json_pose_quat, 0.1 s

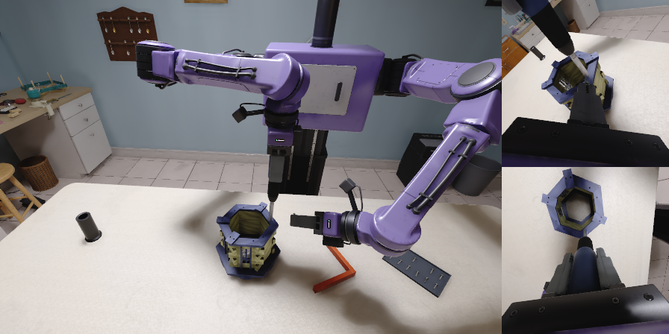R 421 -103 298, 0 -1 -100, -100 -7 1, 35. L 458 -41 180, -42 -79 -44, -55 61 -57, 2. Base. Camera 889 -95 620, -82 -12 -56, -15 99 1
{"right": {"position": [0.421, -0.103, 0.298], "rotation": [0.005, 0.732, -0.681, 0.002], "gripper": 0.035}, "left": {"position": [0.458, -0.041, 0.180], "rotation": [0.334, 0.166, -0.832, 0.410], "gripper": 0.002}, "base": [0.000, 0.000, 0.000]}

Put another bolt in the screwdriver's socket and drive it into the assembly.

{"right": {"position": [0.421, -0.102, 0.295], "rotation": [0.004, 0.732, -0.681, -0.001], "gripper": 0.025}, "left": {"position": [0.463, -0.073, 0.179], "rotation": [0.424, 0.303, -0.765, 0.379], "gripper": 0.003}}
